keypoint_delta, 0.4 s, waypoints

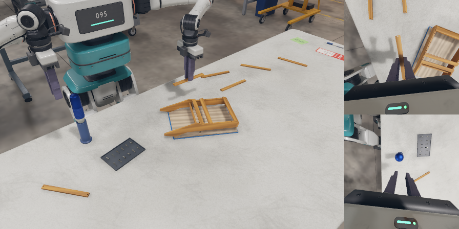R -396 540 779, 1 100 -1, 58 -1 -81, 29. L 76 684 1115, 1 100 0, 57 -1 -82, 16. Base. Camera 809, 0 63 77, 100 0 0

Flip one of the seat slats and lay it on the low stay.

R517502495498499502500500503 L506502509496501506500500497 B566502539
